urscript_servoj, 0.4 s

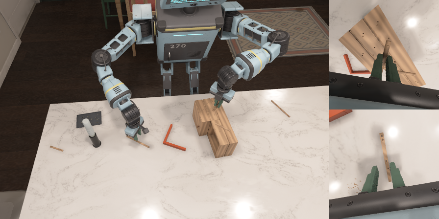R joints 112 44 -109 78 -85 68 -26, 573 -318 67, 0 5 -100, 86 -51 -2, 27. L joints 128 30 -104 98 -79 78 25, 505 114 210, 0 -5 -100, 66 75 -3, 9. Torso joints 425. Base. Camera 1225 -214 1166, -60 4 -80, 8 100 -1
servoj([1.9624, 0.7717, -1.8978, 1.3649, -1.4763, 1.1892, -0.4621]) # right
rq_move(193) # right
servoj([2.2351, 0.5151, -1.8233, 1.7161, -1.3741, 1.3699, 0.4371]) # left
rq_move(233) # left
set_torso([0.425])
set_base([0.000, 0.000, 0.0000])

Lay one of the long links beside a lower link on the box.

servoj([1.9519, 0.7440, -1.9186, 1.3319, -1.5110, 1.1932, -0.4085]) # right
rq_move(200) # right
servoj([2.2523, 0.4889, -1.8666, 1.7003, -1.3722, 1.3713, 0.4798]) # left
rq_move(236) # left
